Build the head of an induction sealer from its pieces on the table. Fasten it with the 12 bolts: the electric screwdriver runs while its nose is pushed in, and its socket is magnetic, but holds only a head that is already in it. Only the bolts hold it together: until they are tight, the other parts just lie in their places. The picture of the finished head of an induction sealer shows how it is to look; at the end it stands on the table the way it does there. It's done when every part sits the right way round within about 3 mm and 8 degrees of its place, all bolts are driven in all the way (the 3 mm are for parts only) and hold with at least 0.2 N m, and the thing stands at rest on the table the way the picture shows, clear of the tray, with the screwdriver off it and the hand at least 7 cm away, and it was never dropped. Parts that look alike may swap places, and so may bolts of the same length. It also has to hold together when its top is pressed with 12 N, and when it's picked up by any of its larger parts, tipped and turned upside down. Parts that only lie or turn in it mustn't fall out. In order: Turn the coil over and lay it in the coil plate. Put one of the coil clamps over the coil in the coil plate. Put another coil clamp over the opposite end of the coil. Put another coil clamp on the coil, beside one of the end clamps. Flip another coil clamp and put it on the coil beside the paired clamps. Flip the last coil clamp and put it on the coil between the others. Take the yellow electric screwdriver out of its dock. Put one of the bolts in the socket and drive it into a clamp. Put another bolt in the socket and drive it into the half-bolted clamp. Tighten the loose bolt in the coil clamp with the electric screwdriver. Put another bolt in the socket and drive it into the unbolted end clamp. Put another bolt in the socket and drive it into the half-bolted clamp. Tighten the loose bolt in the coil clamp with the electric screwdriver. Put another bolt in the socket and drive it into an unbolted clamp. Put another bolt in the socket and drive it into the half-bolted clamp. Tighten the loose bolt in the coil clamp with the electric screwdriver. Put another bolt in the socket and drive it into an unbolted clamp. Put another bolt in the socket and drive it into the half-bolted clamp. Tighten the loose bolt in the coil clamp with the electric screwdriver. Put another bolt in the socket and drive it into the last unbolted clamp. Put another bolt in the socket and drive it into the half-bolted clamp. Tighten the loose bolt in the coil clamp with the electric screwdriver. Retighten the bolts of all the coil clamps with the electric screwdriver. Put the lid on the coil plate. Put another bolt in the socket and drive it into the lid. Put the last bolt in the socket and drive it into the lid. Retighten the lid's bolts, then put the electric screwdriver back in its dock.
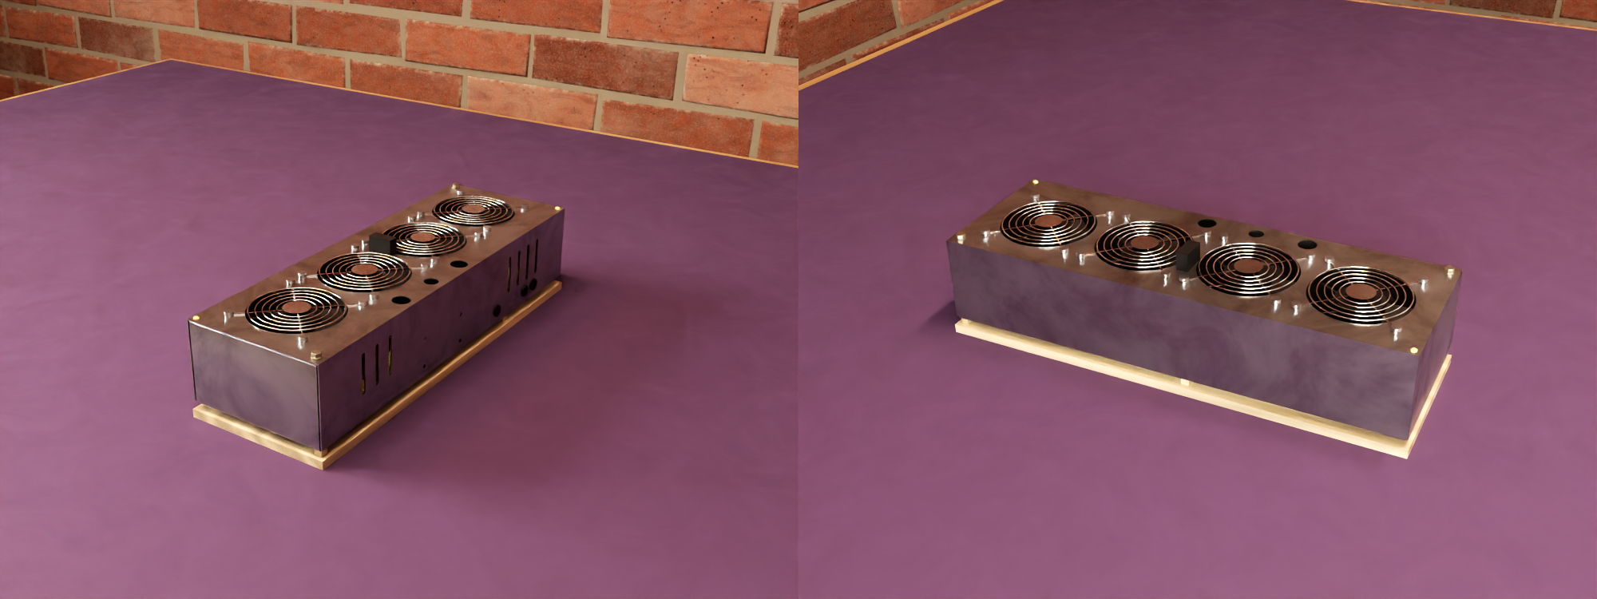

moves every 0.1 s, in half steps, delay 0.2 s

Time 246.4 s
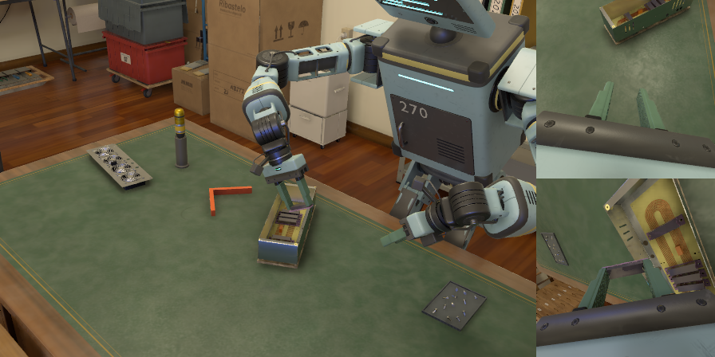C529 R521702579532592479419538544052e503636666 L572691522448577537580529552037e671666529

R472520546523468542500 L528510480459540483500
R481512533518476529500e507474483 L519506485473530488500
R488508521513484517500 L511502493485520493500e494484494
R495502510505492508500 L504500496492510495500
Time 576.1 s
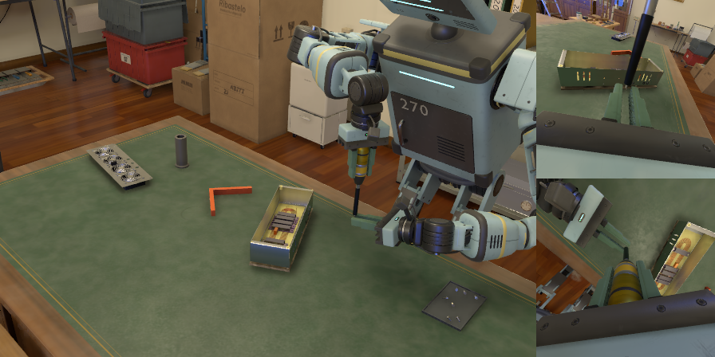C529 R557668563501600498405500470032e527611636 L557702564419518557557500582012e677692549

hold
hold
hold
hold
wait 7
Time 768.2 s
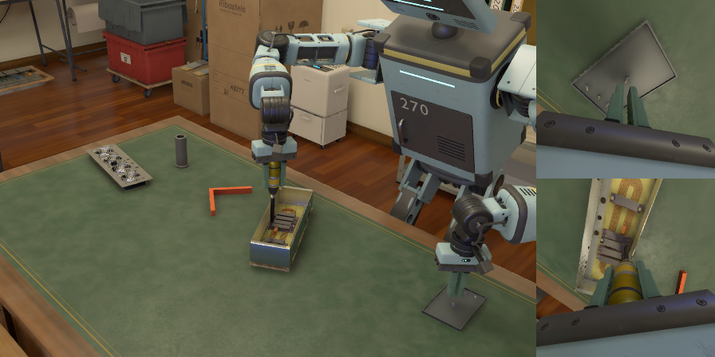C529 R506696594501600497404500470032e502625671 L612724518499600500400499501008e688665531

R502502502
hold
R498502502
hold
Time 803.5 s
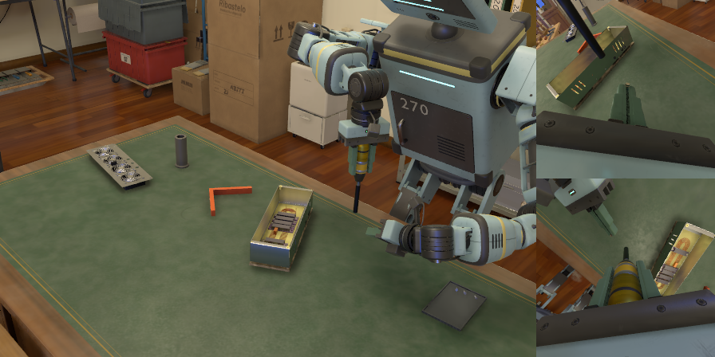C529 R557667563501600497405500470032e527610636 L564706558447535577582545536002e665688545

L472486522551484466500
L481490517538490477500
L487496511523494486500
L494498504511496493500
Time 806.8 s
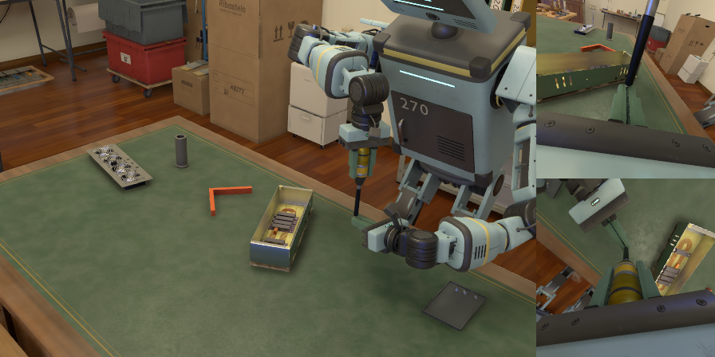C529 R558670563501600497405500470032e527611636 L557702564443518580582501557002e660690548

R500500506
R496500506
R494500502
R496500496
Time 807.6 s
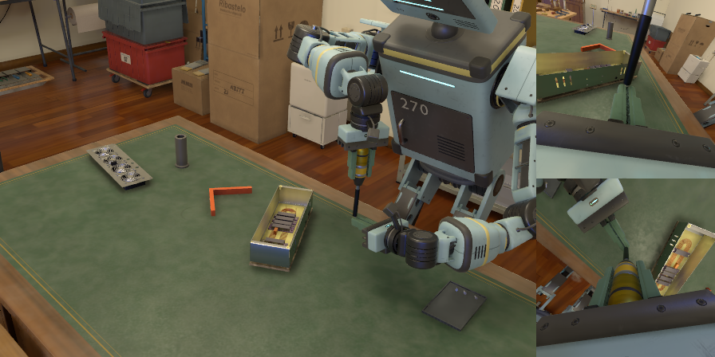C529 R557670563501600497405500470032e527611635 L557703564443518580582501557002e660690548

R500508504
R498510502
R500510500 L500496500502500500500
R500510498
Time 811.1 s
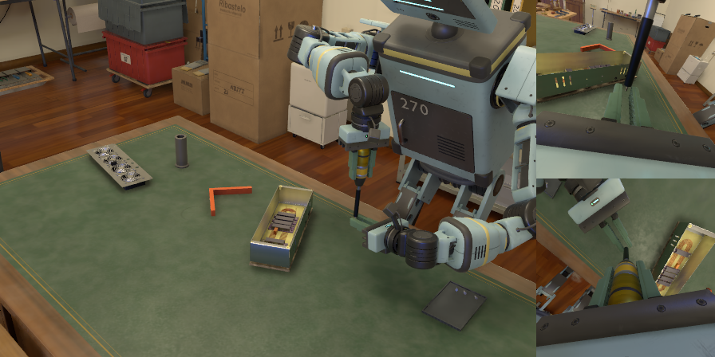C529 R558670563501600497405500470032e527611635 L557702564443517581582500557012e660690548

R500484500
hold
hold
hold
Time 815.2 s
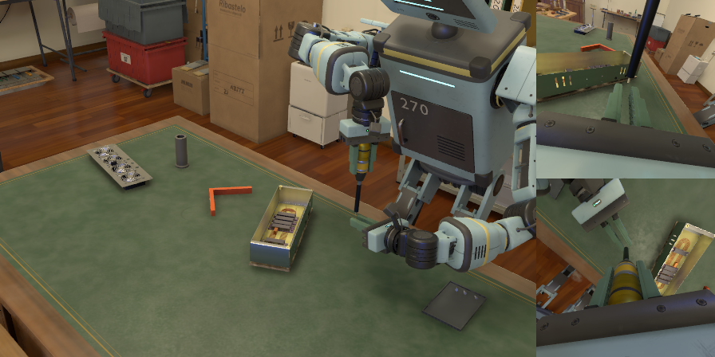C529 R558667563501600497405500470032e528610636 L557702564443517581582500557012e660690548

hold
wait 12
R500498502 L500500500498500500497
R494500506 L504500498494502504500
R483502511 L510502495487504509500
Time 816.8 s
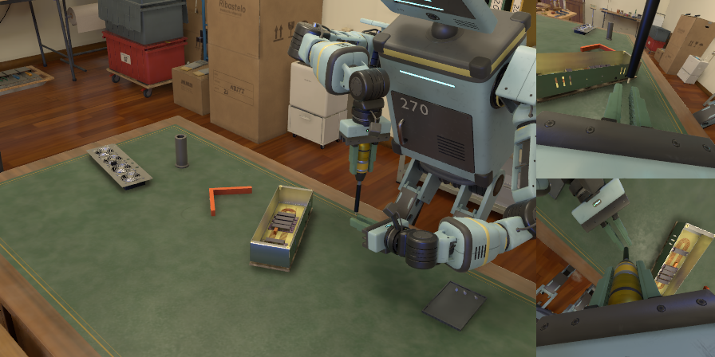C529 R558667563501600497405500470032e527610636 L557702564443518581582500557011e660690548

R462508519 L519506491472508520500
R446512528 L527510488458512527500
R429518537 L535514483445516534500
R419522542 L542514481439522539500
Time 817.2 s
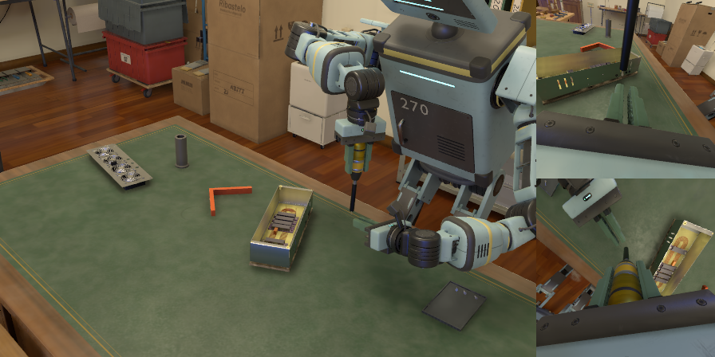C529 R554668565501600497405500470032e524610639 L559703563444522580583513554008e662689547

R412522545 L544516479437528541500
R414522545 L544516477437532539500
R420520544 L544518477437536537500
R427518540e472506548 L546516477439540535500e533478483
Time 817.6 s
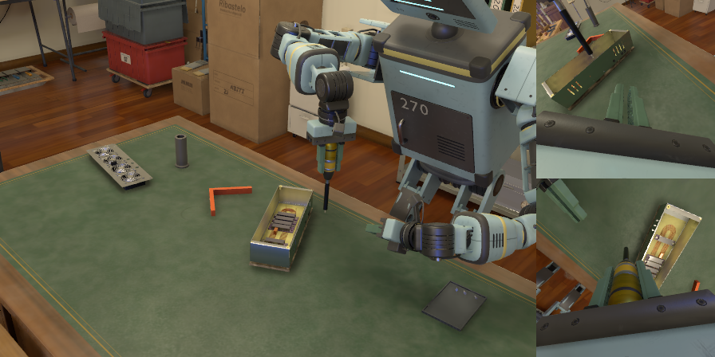C529 R535673576501600497405500470032e512614653 L569707558448543574578560520008e671686543

R441528532 L546516476441542536500
R460542523 L546516474441546534500
R481552513 L546516476444550530500
R494550506 L546516476444552528500
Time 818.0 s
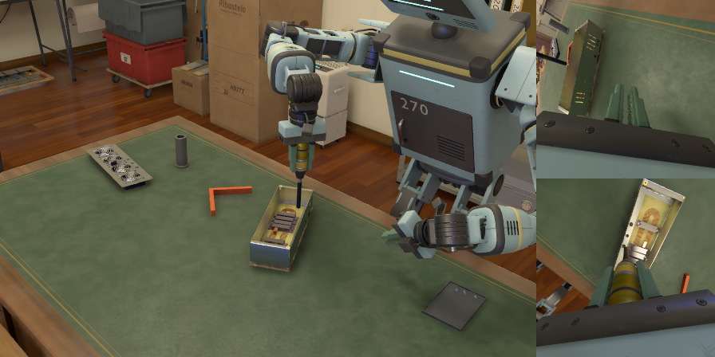C529 R521679584501600497405500470032e507617662 L579710553454561565556576468008e678682540

R500530500 L546516477446556526500
L546516477448558524500
L546514476450560522500
R500498500 L546514476450562518500
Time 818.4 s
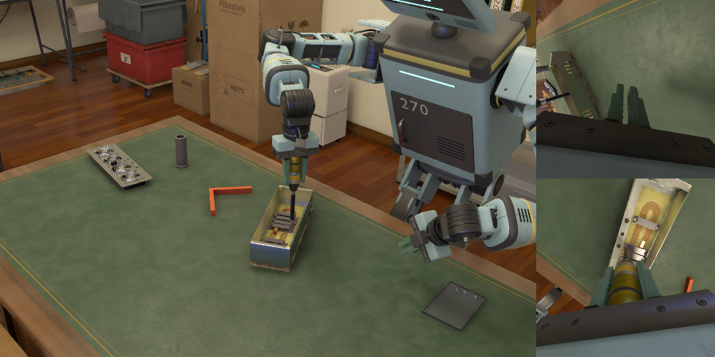C529 R519688585501600497405500470032e506621662 L589714547463577552518561423008e684678538

L546512476453566514500
L546512474457568513500
L548514474459570509500
L548516476459570507500
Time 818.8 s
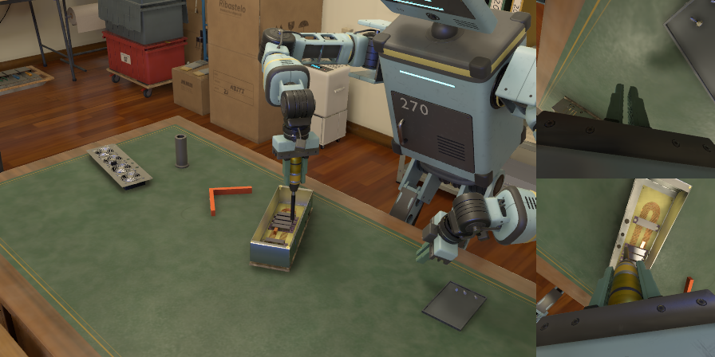C529 R519688585501600497405500470032e506621662 L599717542473589538469529409008e689673536

L548516478461572505500
L548514476466574501500
L548512474468574496500
L546512474468574494500
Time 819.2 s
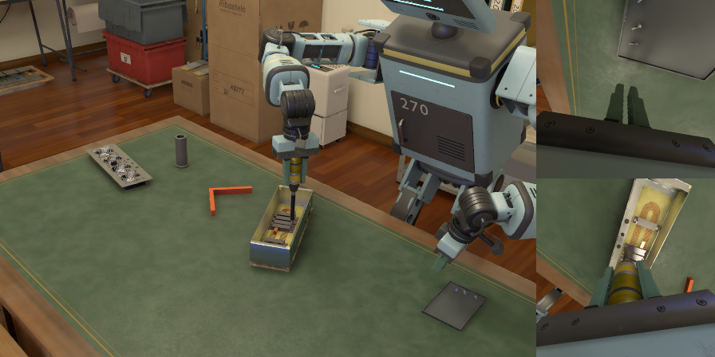C529 R519688585501600497405500470032e506621662 L609721536484596521425502434008e694669535

L540510475473568492500
L536508479479558490500
L525504486487542493500
L517502491492526495500
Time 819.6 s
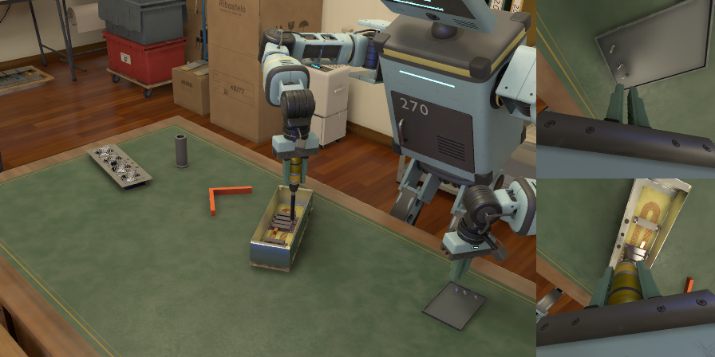C529 R519688585501600497405500470032e506621662 L619723530496600505402497481008e697665534

L508502497496512498500
hold
L500500500
hold
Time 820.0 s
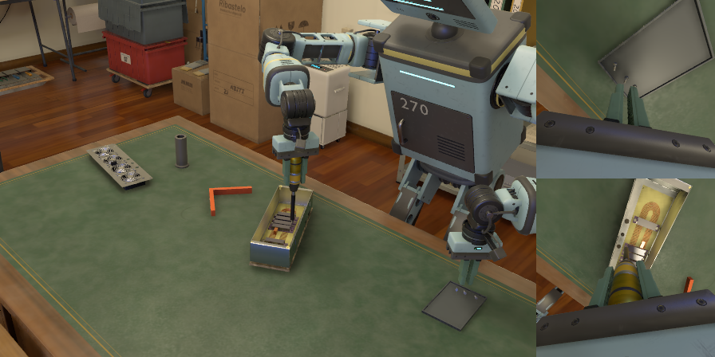C529 R519688585501600497405500470032e506621662 L622723528499600500400499498008e698664534

hold
hold
hold
hold
hold
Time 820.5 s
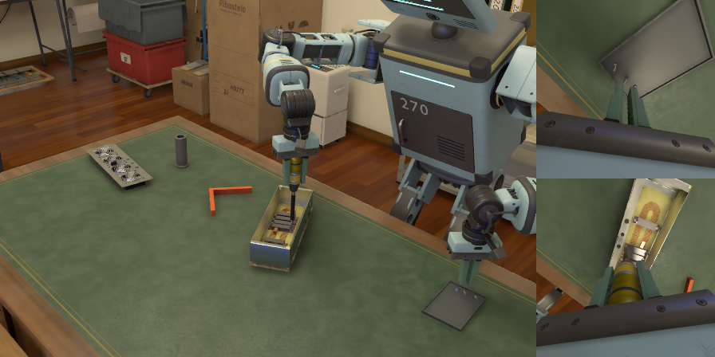C529 R519688585501600497405500470032e506621662 L622723528499600500400499498008e698664534

hold
hold
hold
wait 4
R500508502
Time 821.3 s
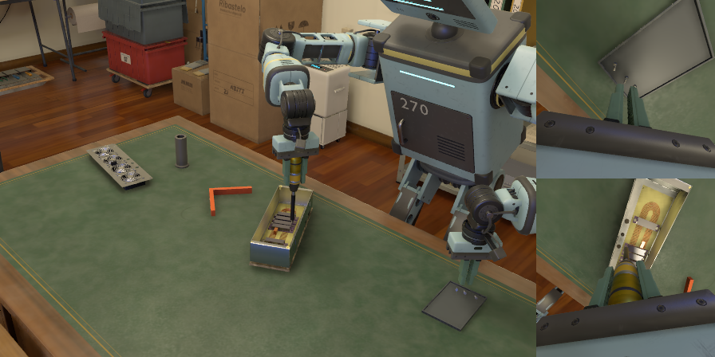C529 R519688585501600497405500470032e506621662 L622723528499600500400499498008e698664534

R502518502
R502526504
R500528504
R500524504
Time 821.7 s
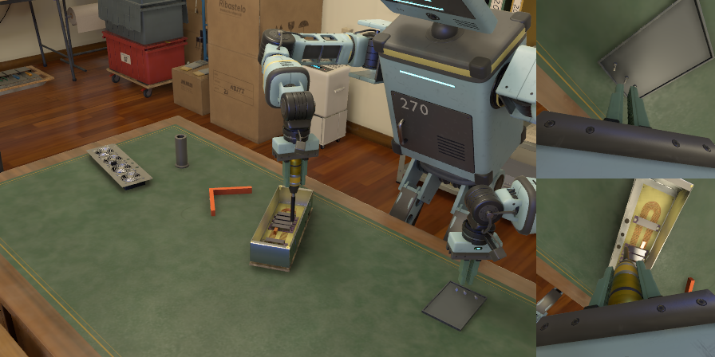C529 R519690585501600497405500470032e506623662 L622723528499600500400499498008e698664534

R500516502
R502508502
hold
hold
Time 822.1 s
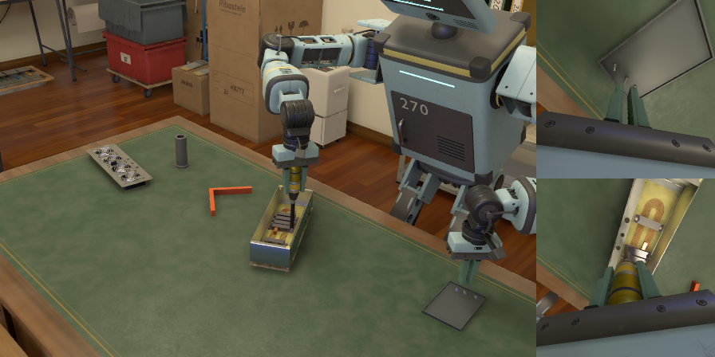C529 R519695586501600497405500470032e506625662 L622723528499600500400499498008e698664534

R500500500
hold
hold
hold
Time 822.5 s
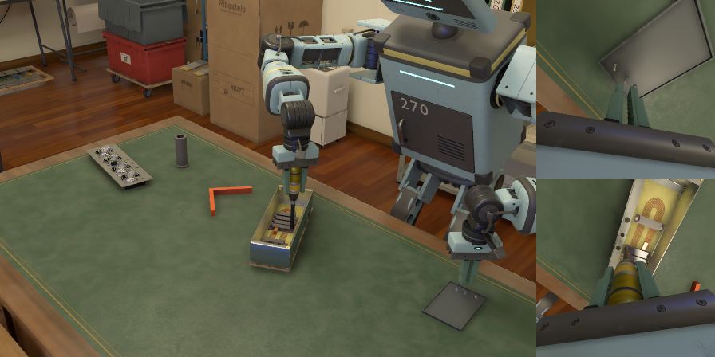C529 R519695586501600497405500470032e506625662 L622723528499600500400499498008e698664534

hold
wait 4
R500500496
R499498492
R499498492
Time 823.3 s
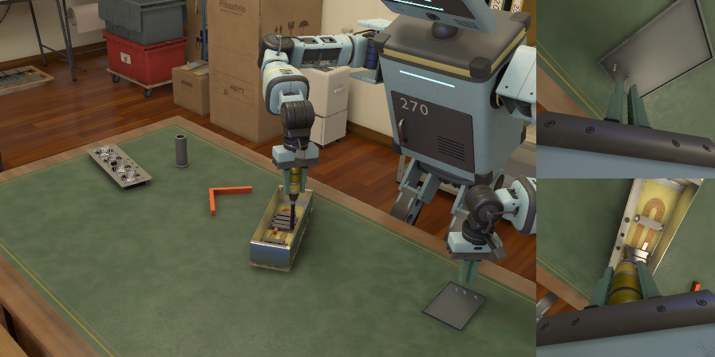C529 R519695586501600497405500470032e506625662 L622723528499600500400499498008e698664534

hold
R500498498500500500500
hold
hold
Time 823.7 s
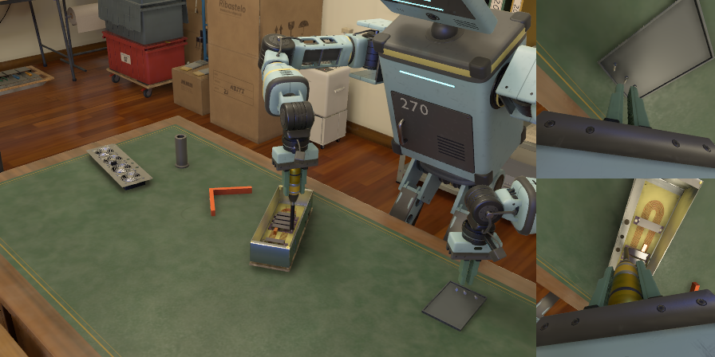C529 R519695585501600497405500470032e506625661 L622723528499600500400499498008e698664534

R502500502
hold
R500502502
hold
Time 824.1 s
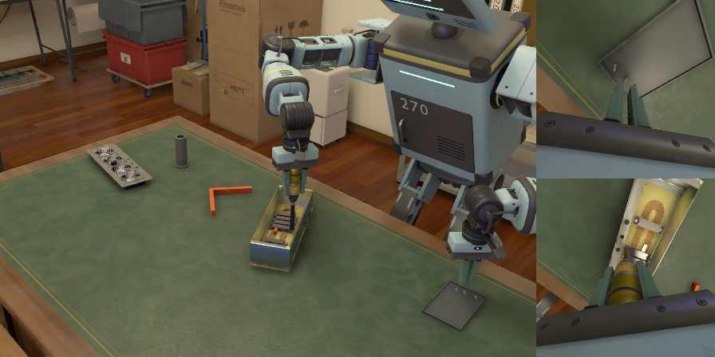C529 R519696585501600497405500470032e506625661 L622723528499600500400499498008e698664534

R500500504
R498500502
R496500498
hold
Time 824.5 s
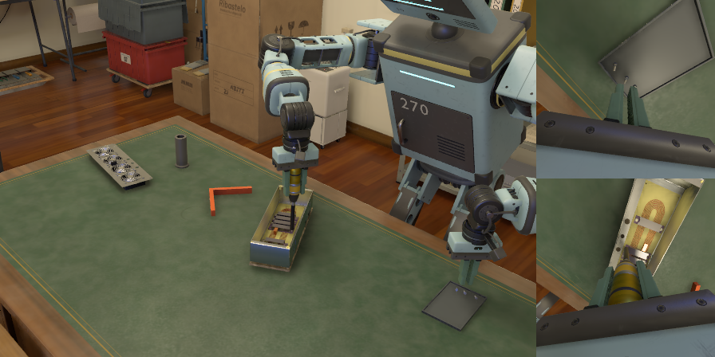C529 R519696585501600497405500470032e506625661 L622723528499600500400499498008e698664534

R498500502
R500500502
hold
R502500498
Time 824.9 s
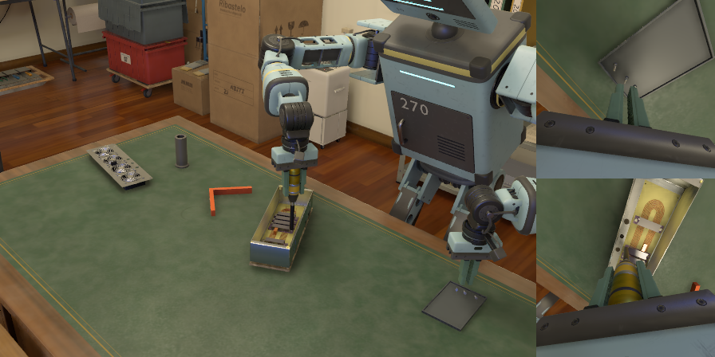C529 R519696585501600497405501470032e506625661 L622723528499600500400499498008e698664534

hold
R500500500
hold
hold
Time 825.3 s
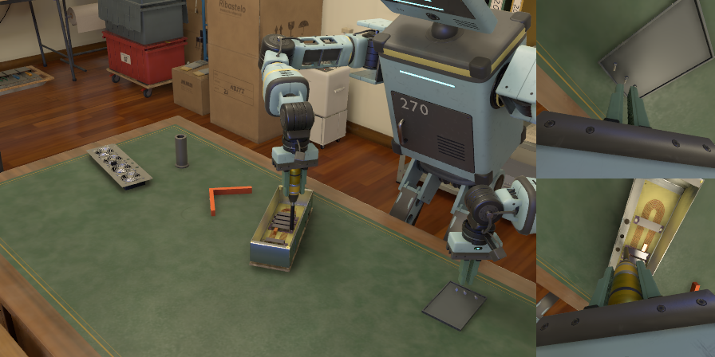C529 R519696585501600497405500470032e506625661 L622723528499600500400499498008e698664534

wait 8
R498500502
R496500502
R496500498
R498500496
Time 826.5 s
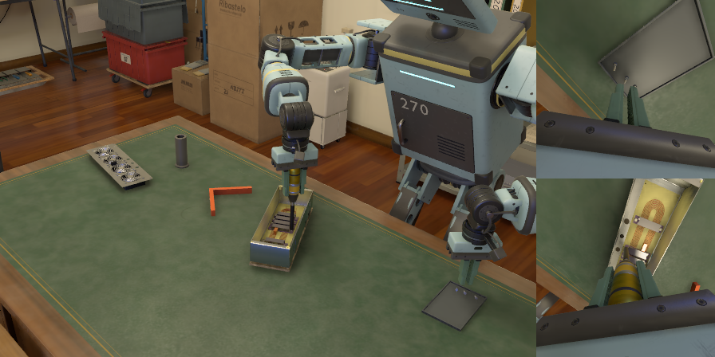C529 R519696585501600497405500470032e506625661 L622723528499600500400499498008e698664534

R500500496
R502500496
R504500498
R504498500
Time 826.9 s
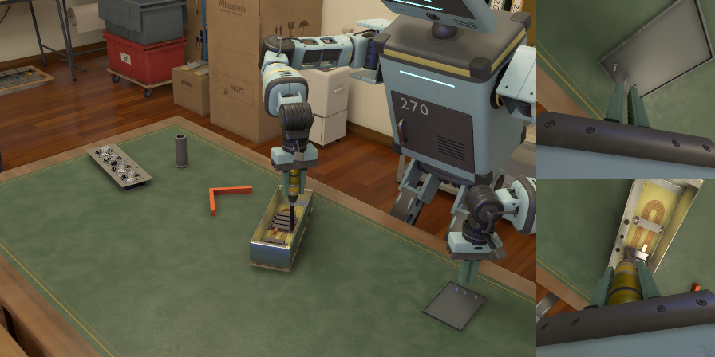C529 R519696585502600498405501470032e506626660 L622723528499600500400499498008e698664534

R504500502
R502500504
R500500504
R498500504
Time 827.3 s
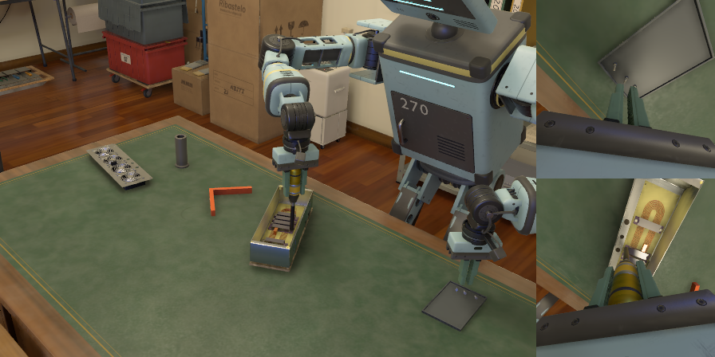C529 R519696585500600497405499470032e506625661 L622723528499600500400499498008e698664534

R496498502
R496498500
R498500498
R500500498
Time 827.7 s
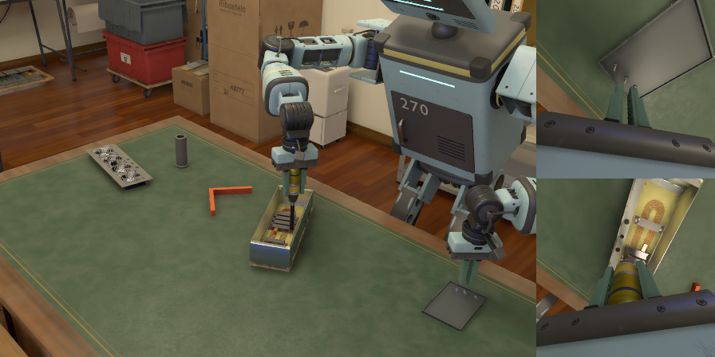C529 R519696585502600497405501470032e506626661 L622723528499600500400499498008e698664534

hold
R500500500
hold
hold
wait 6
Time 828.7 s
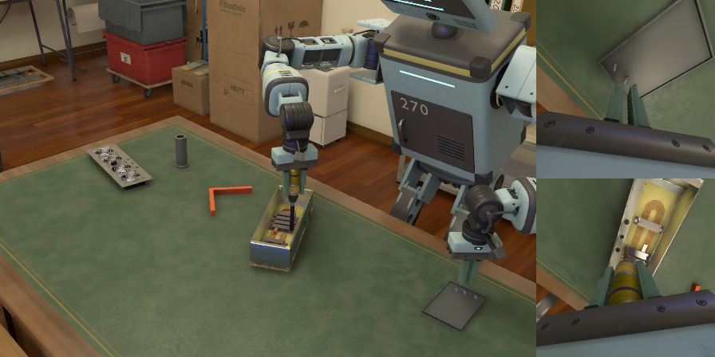C529 R519696585501600497405500470032e506626661 L622723528499600500400499498008e698664534

hold
hold
hold
R500502500
R500506500
R500508500
R500510500
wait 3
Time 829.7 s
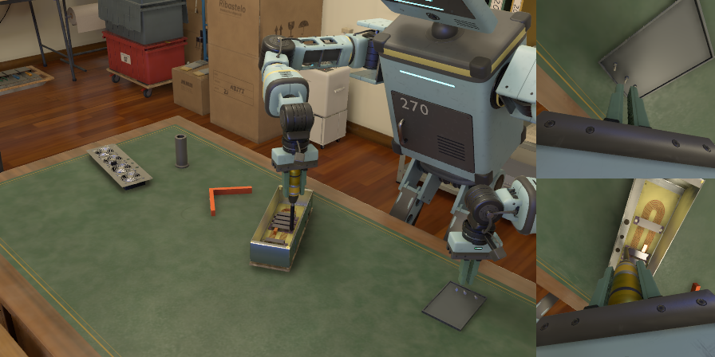C529 R519697585501600497405500470032e506626661 L622723528499600500400499498008e698664534

hold
hold
hold
hold
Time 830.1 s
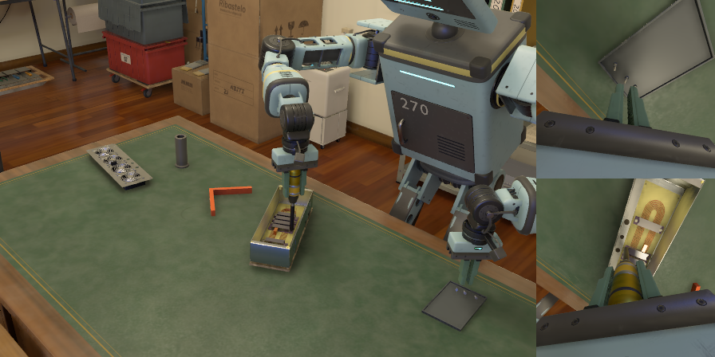C529 R519697585501600497405500470032e506626661 L622723528499600500400499498008e698664534

hold
hold
hold
hold
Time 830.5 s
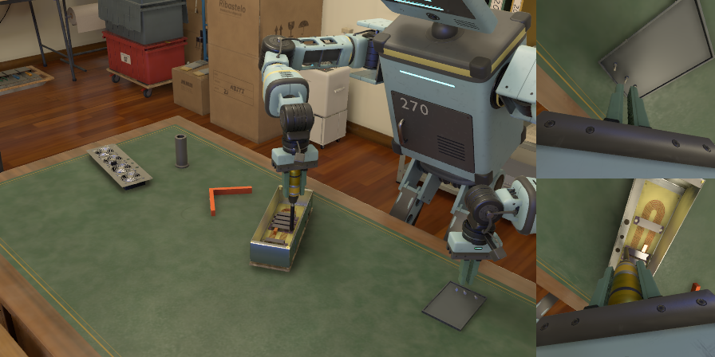C529 R519697585501600497405500470032e506626661 L622723528499600500400499498008e698664534

hold
R500504500
R500500502
R500498502
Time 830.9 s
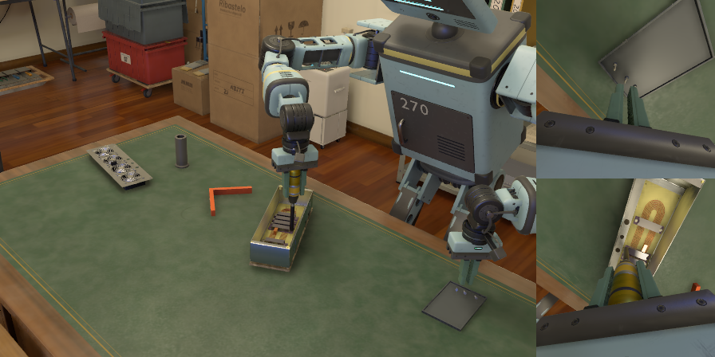C529 R519697585501600497405500470032e506626661 L622723528499600500400499498008e698664534

hold
hold
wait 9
R500498500
R500496500
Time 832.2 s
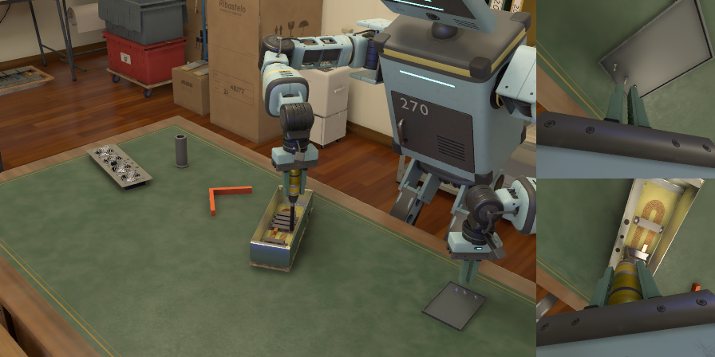C529 R519696585501600497405500470032e506626661 L622723528499600500400499498008e698664534

R500492498
R500486498
R502486500
hold
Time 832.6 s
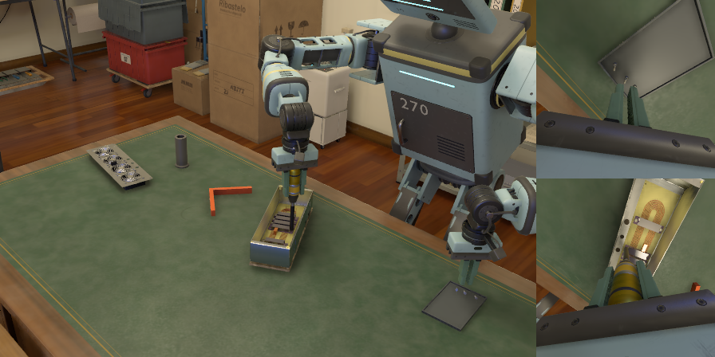C529 R519695585501600497405500470032e506625661 L622723528499600500400499498008e698664534

hold
hold
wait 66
R500496500 L500502500500500500503
R498486500e502486500 L500508494500502500500
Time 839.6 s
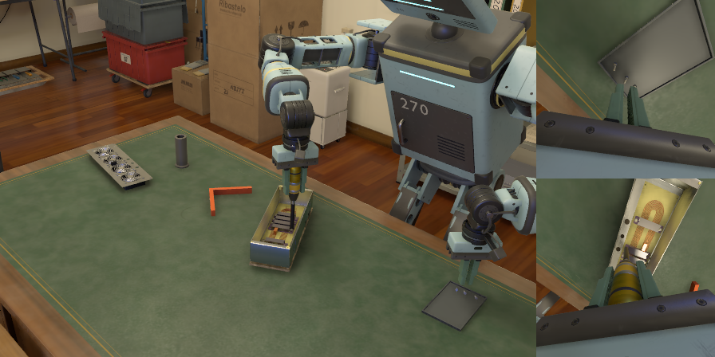C529 R519695585501600497405500470032e506625661 L622723528499600500400499498008e698664534

R498470500 L503518490
R500450500 L503524488500502500500
R502440502 L503528490500504500500
R498440500 L501522492
